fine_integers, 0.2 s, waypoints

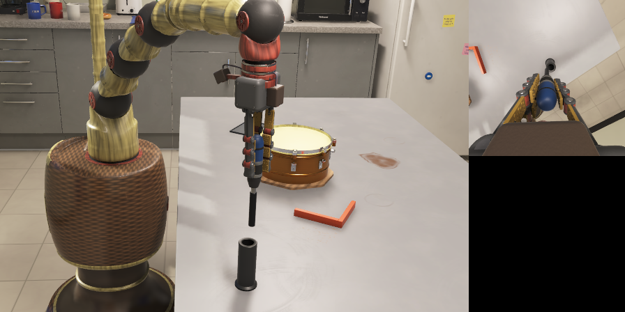R 398 -674 277, 1 0 -100, -57 -82 0, 30. Base. Camera 264 -1623 694, 9 92 -39, 100 -8 3
39821,-67443,27748,-29960,9440,-114,2999,0,0,0

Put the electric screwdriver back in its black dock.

39105,-68787,26948,-29972,9478,-119,0,4,-76,0
